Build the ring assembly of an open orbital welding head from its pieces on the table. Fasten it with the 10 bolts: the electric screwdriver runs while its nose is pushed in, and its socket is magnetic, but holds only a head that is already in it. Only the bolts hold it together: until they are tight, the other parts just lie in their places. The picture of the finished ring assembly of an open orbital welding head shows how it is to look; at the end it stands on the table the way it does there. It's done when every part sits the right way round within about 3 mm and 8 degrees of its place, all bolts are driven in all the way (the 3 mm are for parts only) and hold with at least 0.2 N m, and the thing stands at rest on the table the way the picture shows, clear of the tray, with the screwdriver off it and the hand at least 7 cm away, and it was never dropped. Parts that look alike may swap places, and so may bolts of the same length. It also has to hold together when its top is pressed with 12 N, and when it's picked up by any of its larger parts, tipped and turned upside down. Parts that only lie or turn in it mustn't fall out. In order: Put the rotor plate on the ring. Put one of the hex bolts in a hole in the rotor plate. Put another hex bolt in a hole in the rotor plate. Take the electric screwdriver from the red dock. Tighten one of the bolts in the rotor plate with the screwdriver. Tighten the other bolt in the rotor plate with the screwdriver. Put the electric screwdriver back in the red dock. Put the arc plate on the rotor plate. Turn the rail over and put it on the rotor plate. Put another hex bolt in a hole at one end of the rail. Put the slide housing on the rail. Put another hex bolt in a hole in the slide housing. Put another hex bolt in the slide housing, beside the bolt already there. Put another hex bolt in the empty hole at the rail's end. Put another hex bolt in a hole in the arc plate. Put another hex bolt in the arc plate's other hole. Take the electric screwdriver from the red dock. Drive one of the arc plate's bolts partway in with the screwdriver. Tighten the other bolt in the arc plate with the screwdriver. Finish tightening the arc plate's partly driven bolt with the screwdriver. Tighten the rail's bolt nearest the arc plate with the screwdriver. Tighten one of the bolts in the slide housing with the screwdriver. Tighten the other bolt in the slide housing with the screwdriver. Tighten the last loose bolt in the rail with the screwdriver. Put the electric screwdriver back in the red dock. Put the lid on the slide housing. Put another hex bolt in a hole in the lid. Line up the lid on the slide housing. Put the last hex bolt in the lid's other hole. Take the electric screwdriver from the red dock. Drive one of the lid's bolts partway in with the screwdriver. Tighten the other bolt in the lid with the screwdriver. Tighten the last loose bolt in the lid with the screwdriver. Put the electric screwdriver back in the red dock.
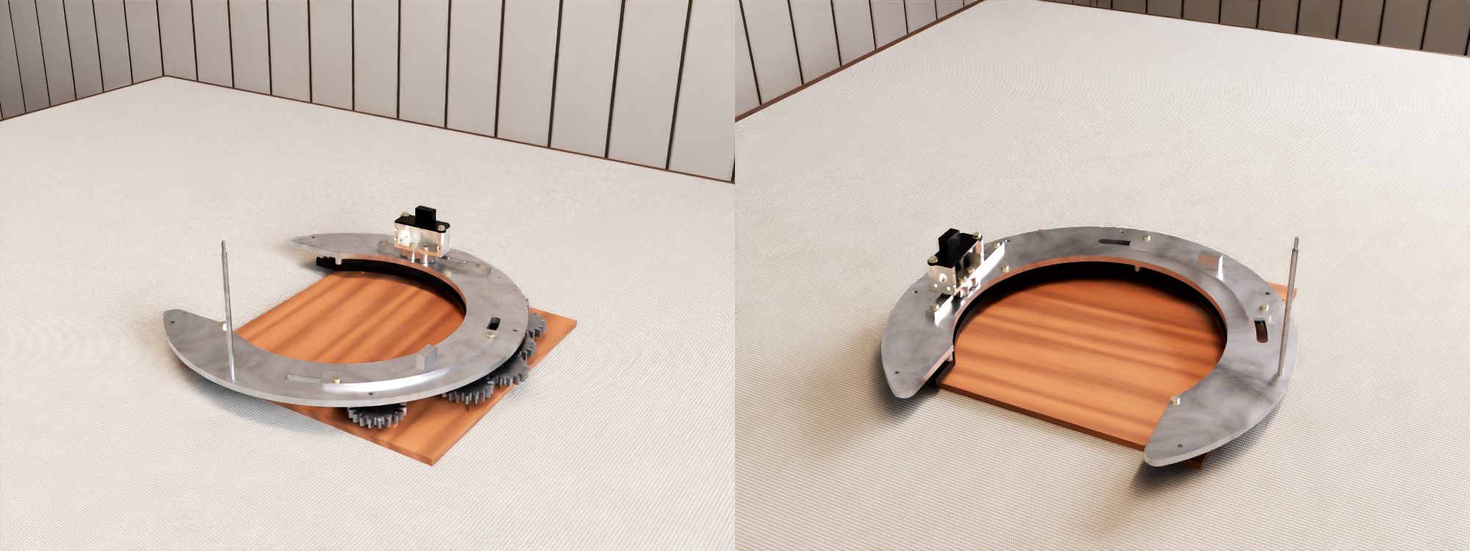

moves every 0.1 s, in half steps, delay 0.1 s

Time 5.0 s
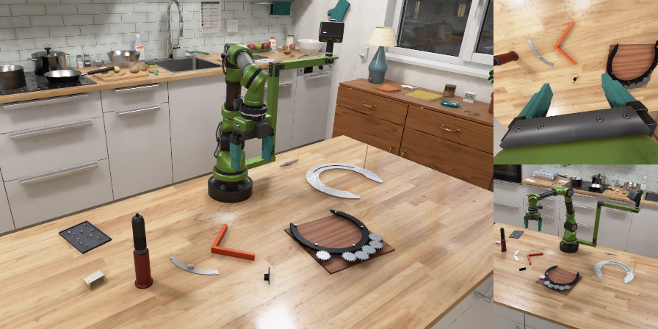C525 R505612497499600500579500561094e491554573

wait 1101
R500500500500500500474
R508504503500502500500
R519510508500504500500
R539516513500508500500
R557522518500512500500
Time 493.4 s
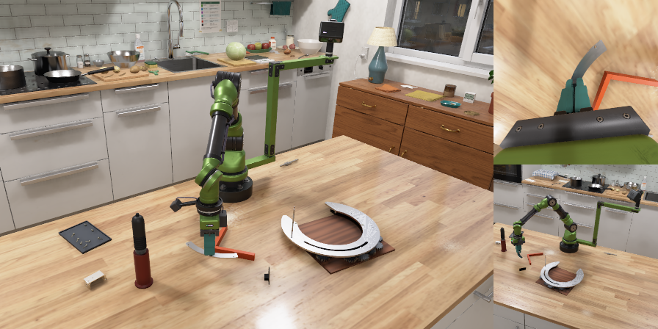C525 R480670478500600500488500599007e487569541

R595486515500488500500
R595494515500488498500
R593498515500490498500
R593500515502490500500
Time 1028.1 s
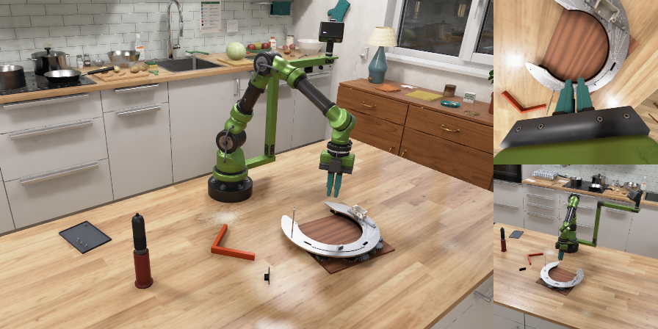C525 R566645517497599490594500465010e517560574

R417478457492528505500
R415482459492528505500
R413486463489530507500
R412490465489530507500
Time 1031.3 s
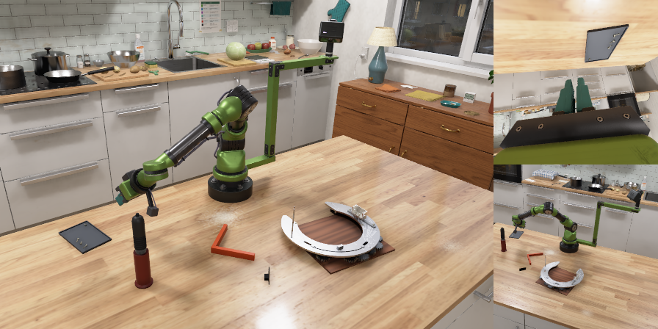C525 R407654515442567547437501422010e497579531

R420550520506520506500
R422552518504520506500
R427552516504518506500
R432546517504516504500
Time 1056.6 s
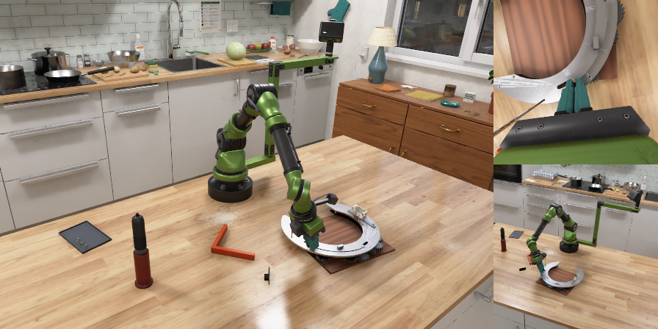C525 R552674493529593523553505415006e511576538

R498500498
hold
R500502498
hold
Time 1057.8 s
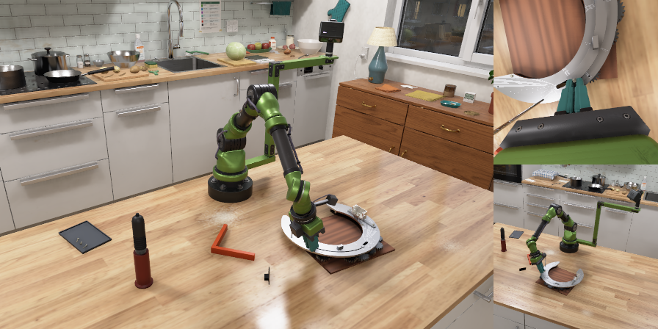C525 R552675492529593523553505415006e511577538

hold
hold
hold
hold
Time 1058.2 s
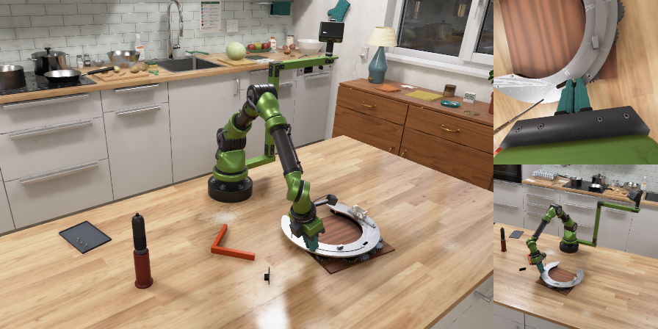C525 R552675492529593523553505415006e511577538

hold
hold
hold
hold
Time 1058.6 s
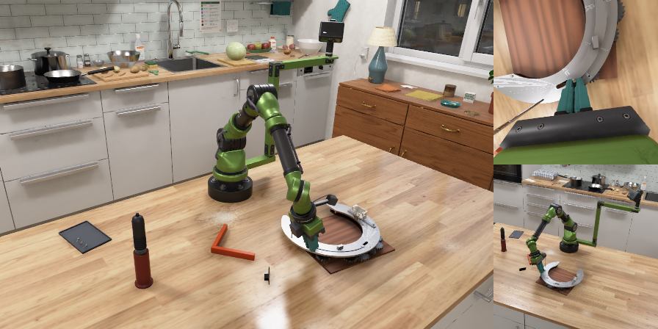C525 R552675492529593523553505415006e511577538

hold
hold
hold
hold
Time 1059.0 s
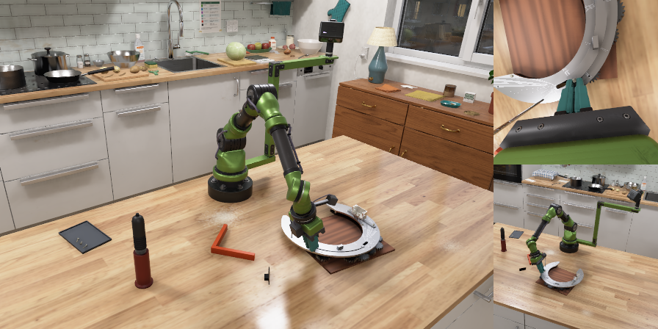C525 R552675492529593523553505415006e511577538

hold
hold
hold
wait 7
R500500500500500498515
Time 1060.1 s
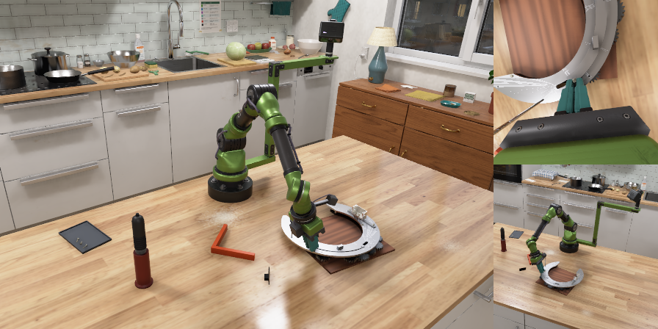C525 R552675492529593523553505415006e511577538

R500500500500500498504
R500500500500500500500
hold
hold
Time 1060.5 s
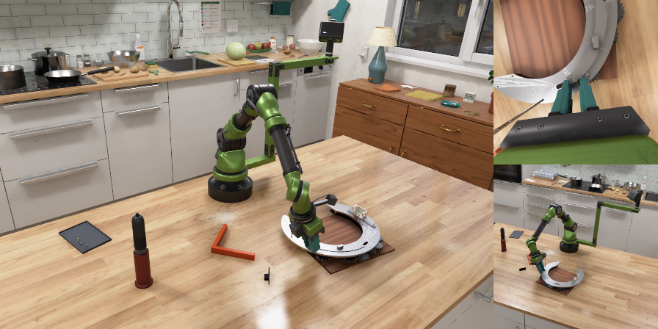C525 R552675492529593523553505415015e511577538

hold
hold
hold
hold
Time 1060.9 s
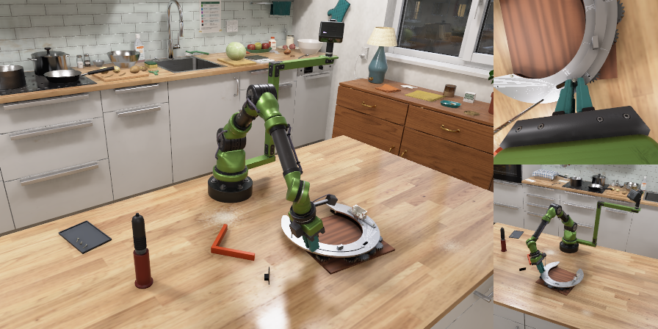C525 R552675492529593523553505415010e511577538

hold
hold
hold
hold
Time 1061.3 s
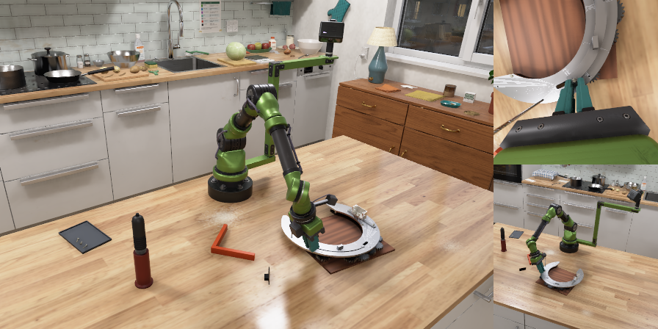C525 R552675492529593523553505415010e511577538

hold
hold
hold
hold
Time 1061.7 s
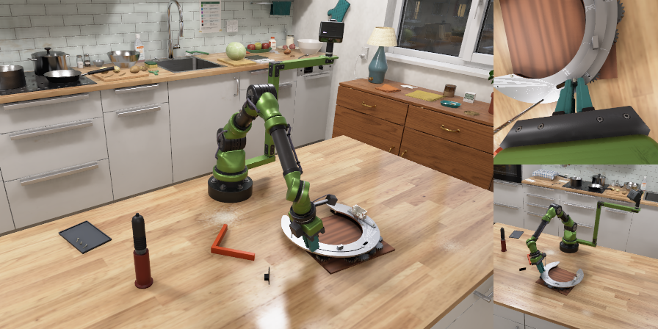C525 R552675492529593523553505415010e511577538

hold
hold
hold
hold
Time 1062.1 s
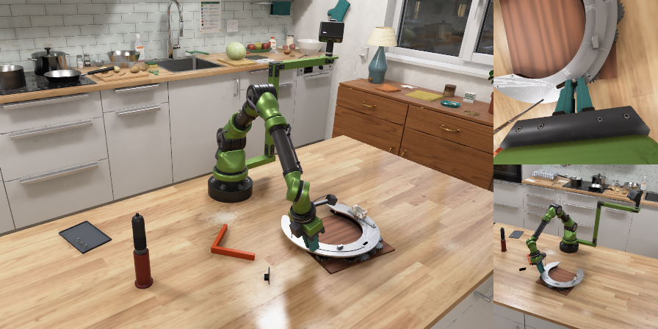C525 R552675492529593523553505415010e511577538

hold
hold
hold
hold
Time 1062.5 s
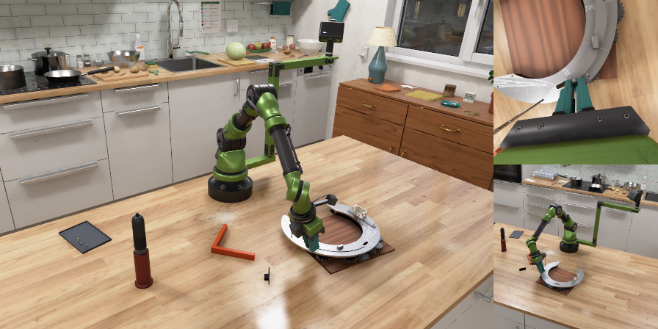C525 R552675492529593523553505415010e511577538

hold
hold
hold
hold
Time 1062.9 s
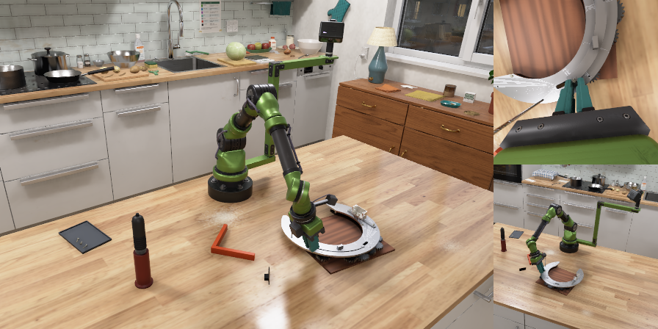C525 R552675492529593523553505415010e511577538

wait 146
R498498500
R496488500
R488478497500504500500
R468476498500514502500
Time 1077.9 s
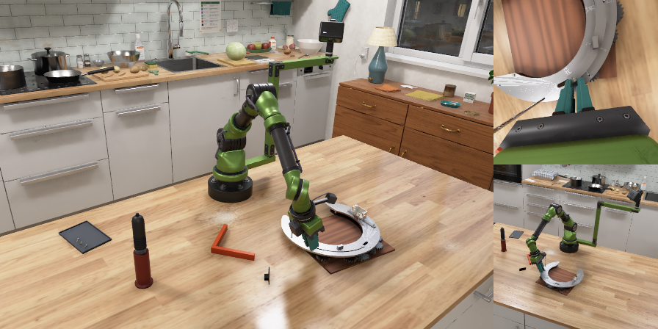C525 R551673492529593523553505415010e511576538

R446478498500526504505
R430484501498534504500
R420490502498540504500
R418494500498542506497
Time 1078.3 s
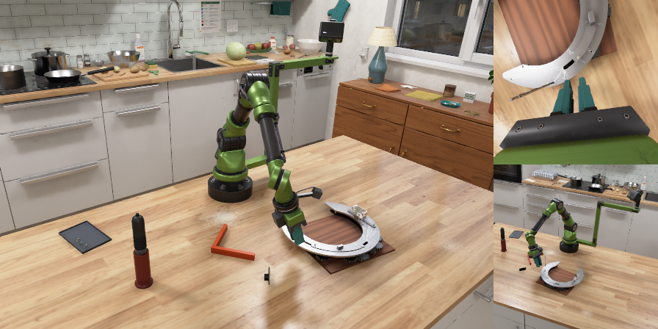C525 R539669492531594515533504406015e506570543

R418498500500544506500
R420498500500544506500
R420498498500544506507
R420500498500544506500
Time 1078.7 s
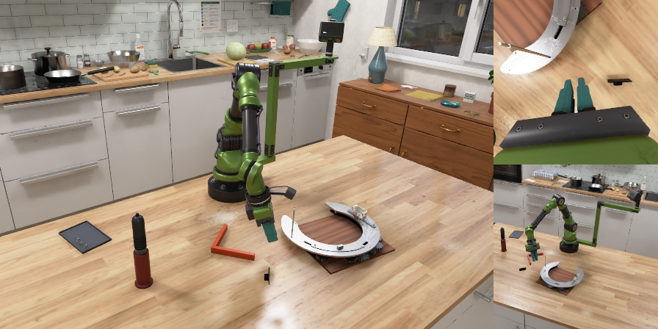C525 R520668492531595504499504400012e500565549

R420502498502544506500
R420502496502544506500
R420502496501544508500
R422502494501546508500
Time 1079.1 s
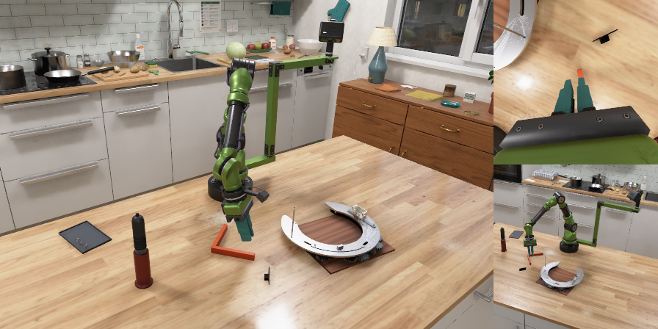C525 R502668492526596494465504406012e497562553

R422502492502546506500e484498501
R420502496504544504500
R420500500504544506500
R420498502504544506500
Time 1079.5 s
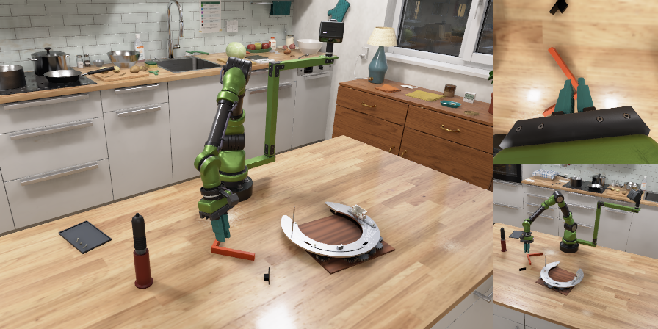C525 R485669491519598488435503424012e494562553

R417500504504544504500
R415500505504542504500
R415498507504542504500
R415498507504542504500
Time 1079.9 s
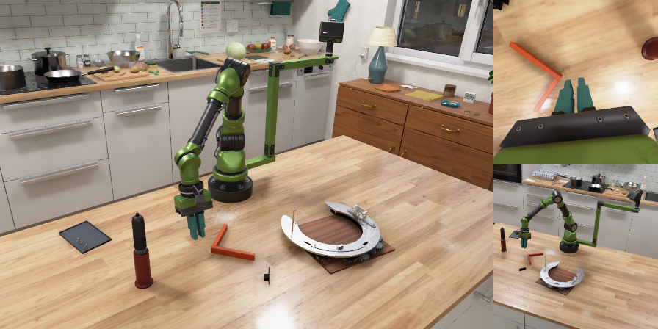C525 R466668492511598486413503450012e492562551

R415498507506540504500
R415500509506540502500
R415500507504540502500
R413502509504540502500
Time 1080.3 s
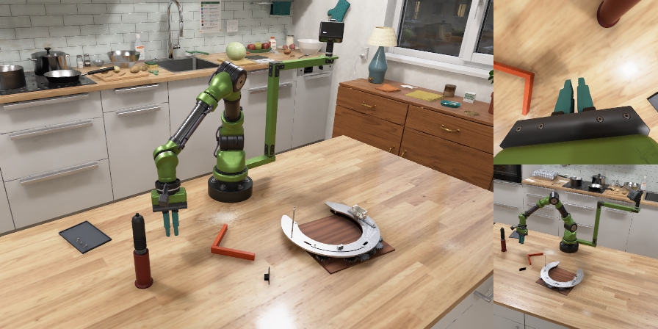C525 R447668494505599488402502480012e489565547

R413502511506540502500
R415504511506540500500
R417504510506540500500
R415506509504540500500
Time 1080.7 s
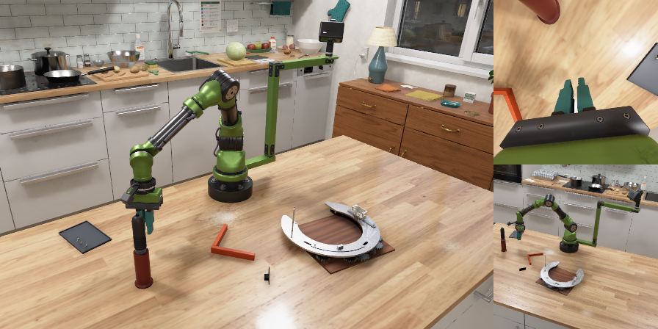C525 R428669497500600491401501511012e483570540

R415510507504540500500
R417512506506542500500
R419514504506542498500
R419516504504540498500
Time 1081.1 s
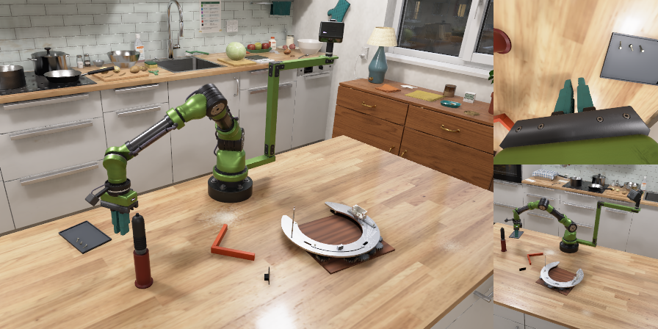C525 R410671498499600496409500542012e475579532

R422516502502538498500
R432516503502534498500
R442518503504530498500e459552483
R454520500502524500500e471554480
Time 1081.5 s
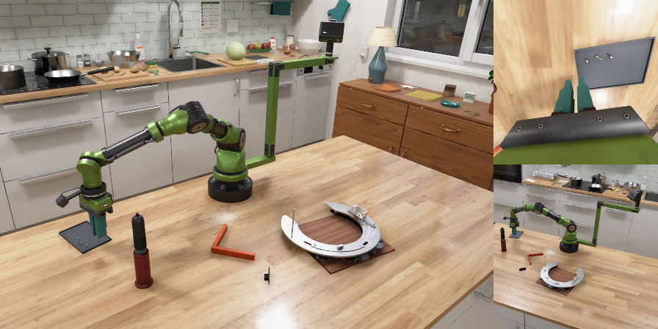C525 R393675499500600499425501566012e463590527

R466520499500518500500e481548483
R478518500500510500500
R490514499500504500500e495522492
R496508500
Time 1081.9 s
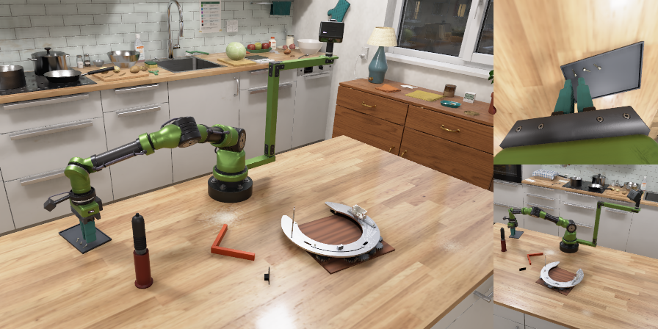C525 R387679499500600500433500574012e457601524

hold
hold
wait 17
R500504500
R500508500500498500500
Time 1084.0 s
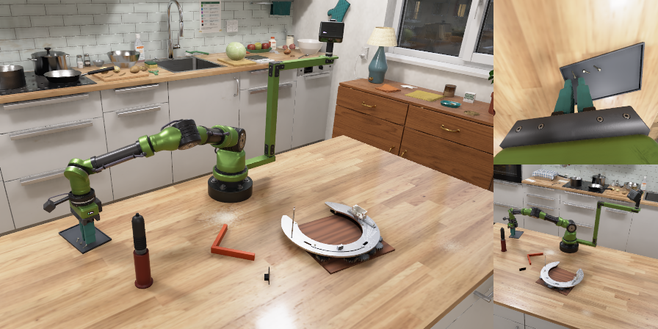C525 R386679499500600500433500574012e457602523

R500514500500496500500
R500516500500496502500
R500516500500496502500
R500512498
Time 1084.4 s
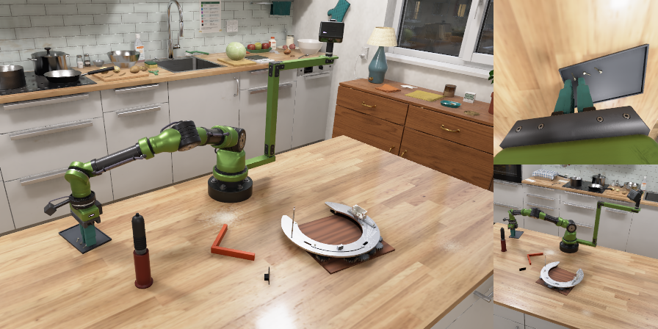C525 R386682500500600500431500573012e457603523

R500508500
hold
R500502500
R500502500500500500488
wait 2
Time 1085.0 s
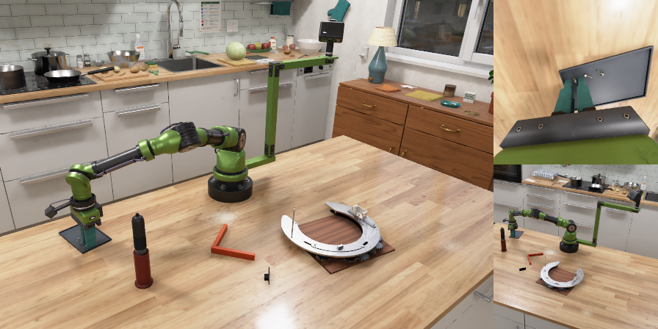C525 R386684499499600500431500572012e457604523

hold
hold
hold
hold
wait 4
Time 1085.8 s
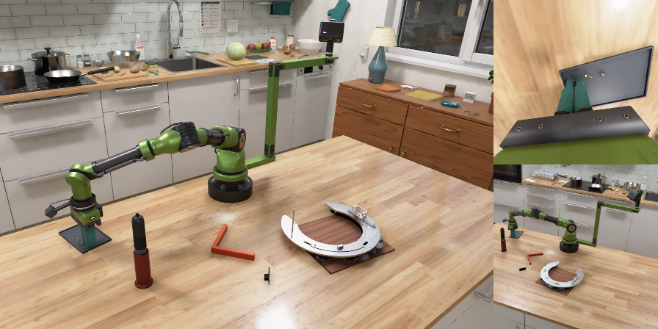C525 R386684499499600500431500572006e457604523

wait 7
R500500500500498500500
R502488500
R510474501500494500500
R528466500500478500500
R546466500500464500500
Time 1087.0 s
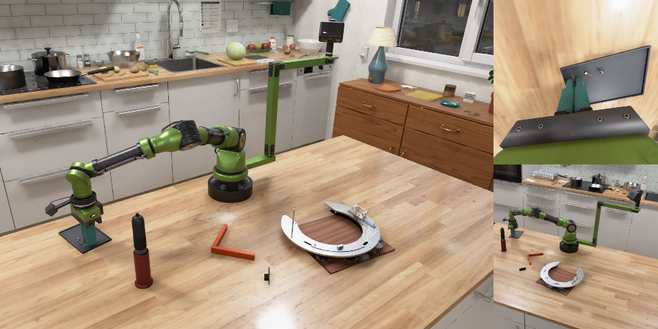C525 R387681499499600500429500570006e458602523

R560470501502456500500
R566474501502450500500
R570480501502448498500
R572486500502450498500
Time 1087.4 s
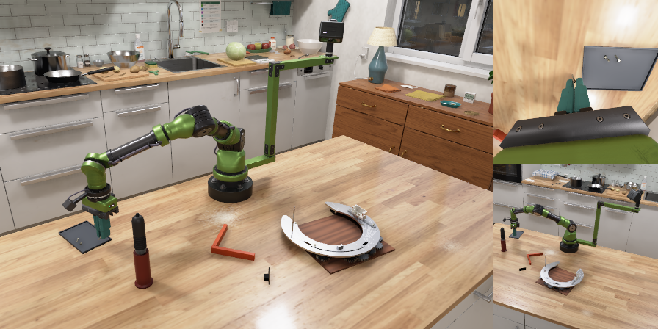C525 R400674499499600500410499543006e469591525

R572488498500450500500
R573490496500450500500
R575494494500450498500
R577496494502450498500
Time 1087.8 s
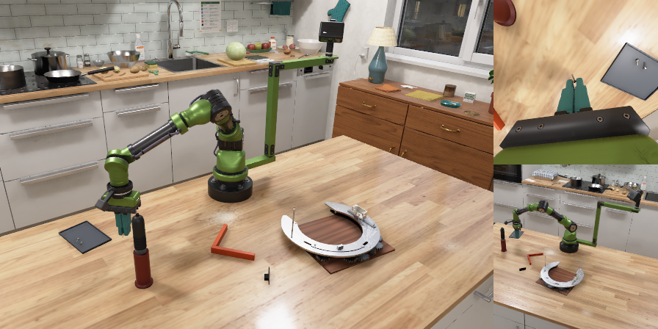C525 R416671499499600500400499505006e479581530

R579498490502452500500
R577500490500452500500
R579500490500452500500
R581498490500452500500
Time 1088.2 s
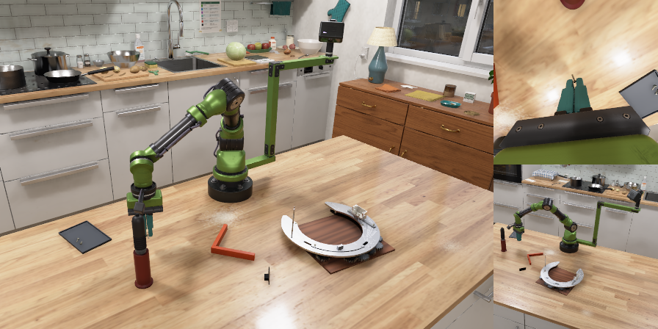C525 R433671497500600500405500468006e488574535

R579500490500452498500
R577500490500450498500
R575500490500450500500
R573500490500450500500
